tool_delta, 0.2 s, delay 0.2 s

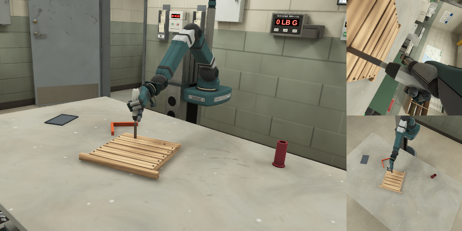R -184 347 1175, -87 37 -33, 33 -6 -94, 0, tips 65 96 79, 22 33 71, 5 34 60. Base. Camera 501, 2 29 96, 100 -6 0

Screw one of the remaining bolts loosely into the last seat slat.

R500500500500500500500t499499502i500502492m500504495 B500500500
